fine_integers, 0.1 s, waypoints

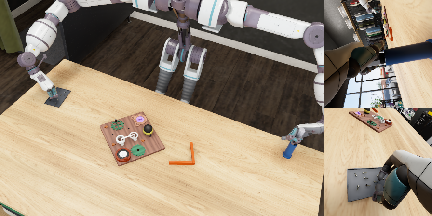R 552 -562 785, -15 5 -99, 42 91 -2, 3, tips 24 41 133, 27 75 135, 9 54 93. L 381 804 902, 95 -3 -32, -4 98 -20, 0, tips 83 -118 98, 32 -67 105, 7 -64 95. Base. Camera 1550 543 2149, -64 -26 -72, -43 90 5
55154,-56244,78504,-6471,-29105,-162,310,2371,4111,13304,2654,7525,13510,882,5397,9317,38068,80362,90157,-1797,18958,-1653,0,8340,-11805,9758,3195,-6698,10517,710,-6403,9546,0,0,0

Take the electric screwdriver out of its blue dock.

55179,-56215,78515,-6492,-29149,-253,298,2368,4120,13303,2643,7530,13514,878,5417,9259,37884,80422,90108,-1790,19009,-1574,0,8386,-11804,9804,3190,-6417,10026,710,-6247,8984,41,-6,-7
